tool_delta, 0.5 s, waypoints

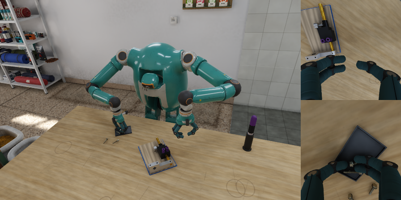R -283 900 1072, 0 100 0, 74 0 -67, 14, tips 0 -16 130, 12 15 130, -12 15 130. L 121 733 795, 0 100 0, 99 0 13, 22, tips 0 20 129, 12 -19 131, -12 -19 131. Base. Camera 906, -5 53 85, 100 9 0

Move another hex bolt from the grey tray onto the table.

R500501507500500500501t500500500i500500501m500500501 L500500500500500500499t500500500i500500500m500500500
